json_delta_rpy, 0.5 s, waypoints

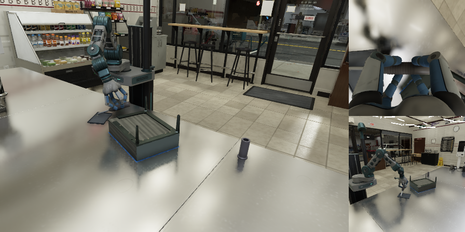R 460 413 838, -20 34 -92, 28 92 29, 40, tips 0 -30 155, 29 0 155, 0 29 155, -29 0 155. Base. Camera 1318 1384 1358, -76 -51 -41, -58 82 5

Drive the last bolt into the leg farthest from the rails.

{"arm": {"position": {"x": -0.8, "y": 24.5, "z": -3.8}, "rotation": {"roll": -2.1, "pitch": -0.9, "yaw": -0.1}, "grip": 0.16, "thumb": {"thumb_x": 1.0, "thumb_y": 15.0, "thumb_z": -6.1}, "index": {"index_x": -33.0, "index_y": 3.0, "index_z": -19.0}, "middle": {"middle_x": 7.0, "middle_y": -32.0, "middle_z": -18.0}, "ring": {"ring_x": 27.0, "ring_y": 3.0, "ring_z": -14.0}}}
